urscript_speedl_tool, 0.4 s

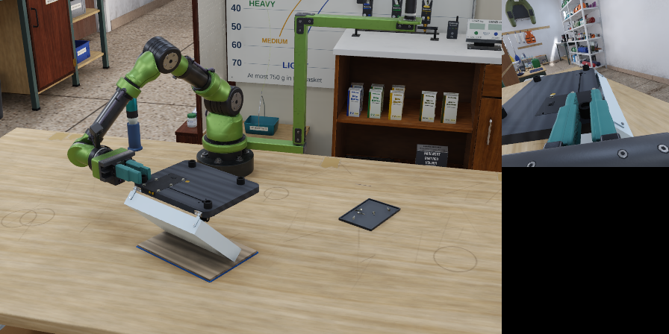R -256 655 1458, 76 0 -65, -65 0 -76, 17. Camera 840, 0 40 92, 100 1 0

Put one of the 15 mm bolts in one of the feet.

speedl(in_tool([0.002, 0.000, 0.000, 0.00, 0.00, 0.00]), a=5)
rq_move(167)
